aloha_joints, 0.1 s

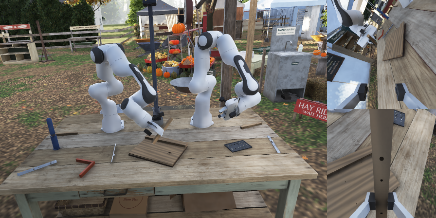R joints 25 17 11 126 61 40 -136, 490 28 174, -16 62 -77, 87 46 19, 18. L joints -42 -4 -3 156 56 89 -34, 361 421 219, 25 -93 -27, -58 8 -81, 48. Camera 1645 70 798, -93 -1 -38, 1 100 -5
[-0.736, -0.061, -0.056, 2.722, 0.982, 1.557, -0.586, 0.60, 0.442, 0.291, 0.188, 2.197, 1.070, 0.692, -2.373, 0.22]

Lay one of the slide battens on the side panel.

[-0.773, -0.097, -0.098, 2.717, 0.834, 1.468, -0.811, 0.60, 0.534, 0.291, 0.148, 2.243, 0.802, 0.562, -2.293, 0.00]
